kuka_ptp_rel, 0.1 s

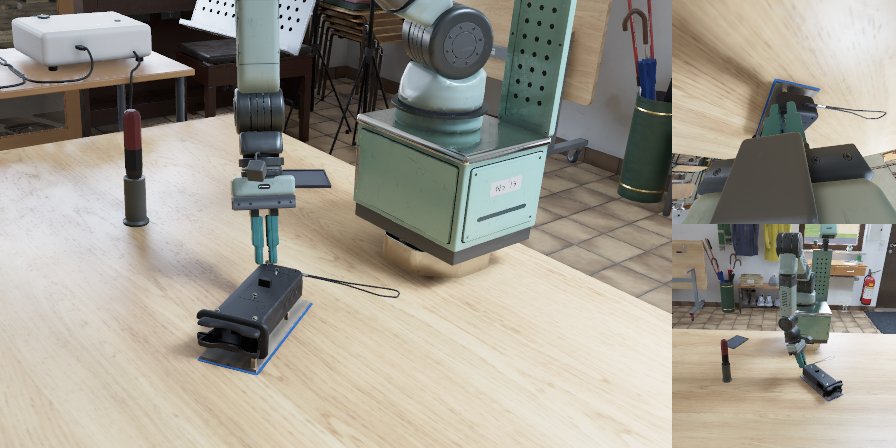R joints 19 47 4 135 103 19 -1, 343 -40 829, 15 33 -93, -88 47 3, 10. Camera 1019 914 1405, -59 -70 -40, -78 63 6

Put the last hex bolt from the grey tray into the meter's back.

PTP_REL {A1 0.22, A2 -0.35, A3 0.24, A4 0.12, A5 -0.64, A6 -0.21, A7 0.64}
